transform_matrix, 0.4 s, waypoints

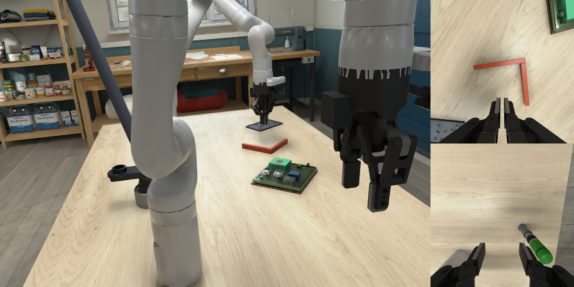R 305 -576 1052, 0 0 -100, 0 -100 0, 56. L 437 326 873, 1 0 -100, -82 -57 -1, 5. Camera 71 -945 1265, 12 93 -34, 99 -16 -7
right matrix: 1.000 0.001 0.001 0.305 0.001 -1.000 0.000 -0.576 0.001 0.000 -1.000 1.052; gripper: 0.056
left matrix: 0.567 -0.824 0.009 0.437 -0.824 -0.567 0.000 0.326 0.005 -0.008 -1.000 0.873; gripper: 0.005

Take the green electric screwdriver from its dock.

right matrix: 1.000 0.000 -0.001 0.259 0.000 -1.000 -0.003 -0.656 -0.001 0.003 -1.000 1.051
left matrix: 0.629 -0.778 0.007 0.451 -0.778 -0.629 0.002 0.423 0.003 -0.006 -1.000 0.862; gripper: 0.008
